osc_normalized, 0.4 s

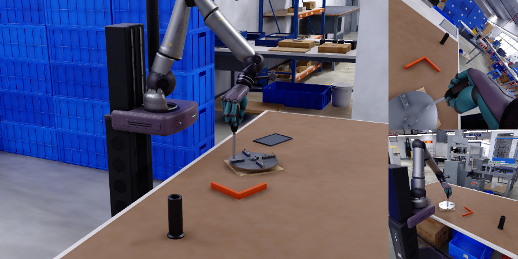R 388 -44 177, -3 -11 -99, -23 -97 11, 20, tips 15 30 124, 24 63 124, 6 67 125, -10 43 56, -22 42 50. Base. Camera 1046 -1686 682, -43 86 -29, 90 44 -1

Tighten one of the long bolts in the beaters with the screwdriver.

[-0.004, 0.008, -0.004, -0.004, -0.007, 0.416, 0.90, 0.000, 0.000, 0.000, 0.000, 0.000, 0.000, 0.000, 0.000, 0.000, 0.000, 0.000, 0.000, 0.000, 0.000, 0.000, 0.000, 0.000, 0.000]
